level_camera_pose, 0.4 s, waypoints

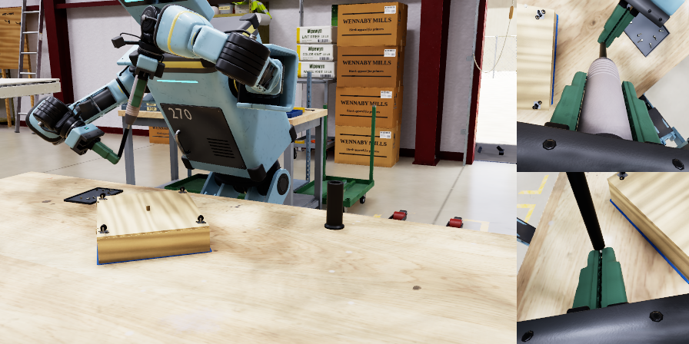R -391 276 1375, 80 58 -11, -13 0 -99, 2. L -321 119 1367, -34 94 4, -19 -11 97, 34. Base. Camera 1168, 0 22 97, 100 1 0
R402569594580558489487500401002 L420530592466594504481489597034 B500500500

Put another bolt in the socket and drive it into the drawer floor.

R402569594581558489487500401000 L420530592465594504506498600001
